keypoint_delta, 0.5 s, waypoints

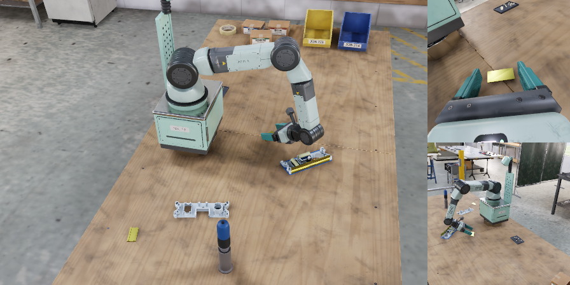R 183 1146 1409, -58 47 66, 75 0 66, 79. Camera 1183, -3 65 76, 100 5 0

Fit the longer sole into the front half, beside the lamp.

R500520501
